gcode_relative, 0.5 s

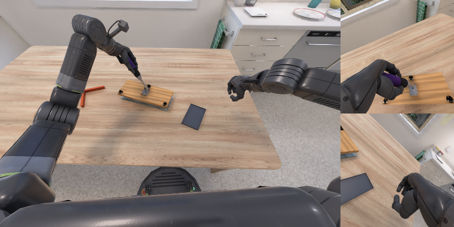R 433 -299 162, 0 0 -100, 100 0 0, 1, tips 17 35 106, 18 59 107, 6 43 74, -10 40 66, -21 39 60. L 609 145 196, -19 -30 -94, -98 6 18, 23, tips 14 -26 124, 24 -64 125, 6 -65 125, -10 -43 56, -22 -42 51. Base. Head -3 53. Camera 107 -6 559, 53 -3 -85, -6 -100 0

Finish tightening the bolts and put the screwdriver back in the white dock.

T1 G91 G1 X0.2 Y0.3 Z0.0
T2 G91 G1 X1.9 Y4.7 Z22.2 A-0.8 B0.6 C0.0 S7.9
T2 M100 (index) 0.4 -1.3 0.9
